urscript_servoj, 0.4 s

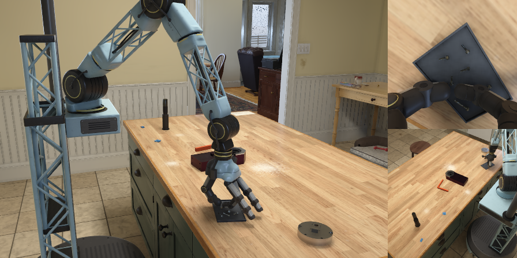R joints 51 47 -1 107 2 25 0, 455 -493 777, 0 0 -100, 60 -80 0, 4, tips 0 -15 158, 30 125 157, 0 13 160, -30 125 157. Torso joints 506. Camera -14 -1526 1362, 32 91 -26, 94 -33 0
servoj([0.8838, 0.8265, -0.0158, 1.8745, 0.0314, 0.4399, 0.0073])
rq_move(248)
set_thumb([0.000, -0.015, 0.158])
set_index([0.030, 0.125, 0.157])
set_middle([0.000, 0.013, 0.160])
set_ring([-0.030, 0.125, 0.157])
set_torso([0.506])

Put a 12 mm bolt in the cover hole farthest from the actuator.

servoj([0.8826, 0.8431, -0.0156, 1.8698, 0.0324, 0.4282, 0.0078])
rq_move(247)
